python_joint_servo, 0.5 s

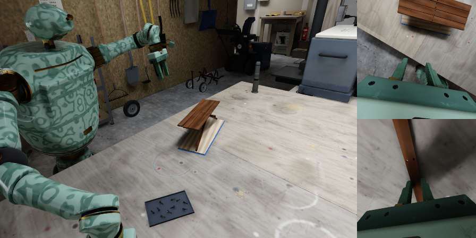R joints 74 43 -59 46 99 -101 -83, 600 -469 25, 0 -1 -100, -92 -39 1, 23. L joints 118 69 -88 122 132 -112 80, 456 301 281, 23 -4 -97, -17 -98 0, 46. Torso joints 257. Base. Camera 860 -683 601, -29 83 -48, 95 29 -6
right.servo_j([1.285, 0.745, -1.035, 0.800, 1.729, -1.766, -1.443])
right.gripper.move(0.023)
left.servo_j([2.067, 1.205, -1.539, 2.132, 2.299, -1.952, 1.399])
left.gripper.move(0.046)
torso.move(0.257)
base.move(0.000, 0.000, 0.000)

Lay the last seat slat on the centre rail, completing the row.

right.servo_j([1.293, 0.833, -1.030, 1.142, 1.863, -1.890, -1.052])
right.gripper.move(0.013)
